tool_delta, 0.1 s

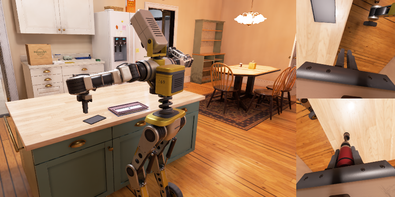R 233 339 1982, -1 100 -1, -55 0 83, 35. L -397 480 1235, 0 100 0, 71 0 -70, 9. Base. Camera 620, 1 30 95, 100 -2 0

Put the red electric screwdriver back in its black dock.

R475503495499499507465 L500500500500500500501 B500500500
